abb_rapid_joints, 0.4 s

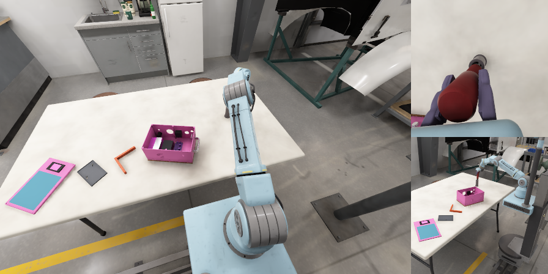R joints 8 67 -29 51 30 53 133, 798 -229 954, 43 -5 -90, -12 -99 0, 34. Torso joints 584. Base. Camera 14 165 1566, 61 -16 -78, -25 -97 0
MoveAbsJ [7.9,67.2,-28.5,51.3,29.7,52.5,132.6], vmax, fine, tool0;
g_MoveTo 34.2;
Set_torso [583.7];
Set_base [0.0,0.0,0.0];

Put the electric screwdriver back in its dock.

MoveAbsJ [7.9,67.7,-28.4,51.0,30.0,52.1,132.7], vmax, fine, tool0;
g_MoveTo 24.5;
